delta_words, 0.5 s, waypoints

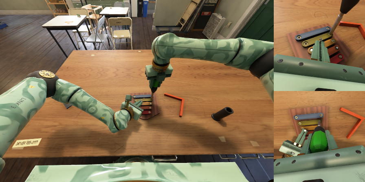R 96 370 318, -1 100 1, 98 0 19, 34. L 19 491 278, 49 50 72, 83 0 -56, 3. Base. Camera 543, 0 80 60, 100 0 0

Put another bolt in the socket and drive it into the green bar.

R right 1 down 3 away 1 tipaway 0 close 34 L right 2 down 16 away 4 tipaway 0 close 2
